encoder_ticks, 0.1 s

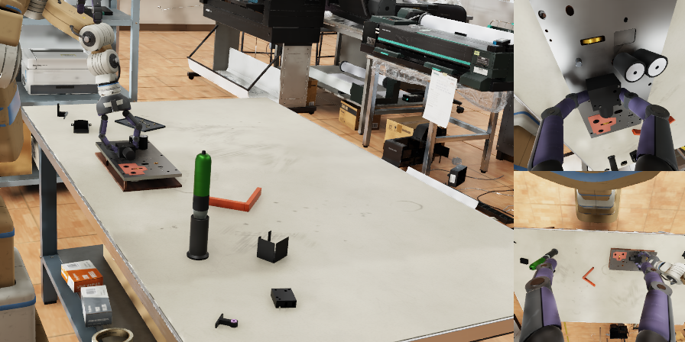R joints 168 -16 -132 73 6 86 146, 282 35 1227, 0 0 -100, 0 100 0, 126, tips 0 -74 146, 0 74 147. L joints 98 48 -120 96 -47 3 -50, 445 298 822, 17 -24 -96, 97 -12 20, 39, tips 0 35 147, 0 -20 144. Torso joints 480. Base. Camera -128 -1594 1457, 44 84 -33, 89 -44 8
3960,1863,545,2880,2117,3024,3709,126,0,-74,146,0,74,147,3159,2589,686,3141,1511,2081,1484,39,0,35,147,0,-20,144,480,0,0,2048

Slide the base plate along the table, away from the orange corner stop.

3960,1863,545,2880,2117,3024,3709,126,0,-74,146,0,74,147,3159,2588,685,3139,1510,2086,1474,24,0,36,147,0,-20,145,480,0,0,2048
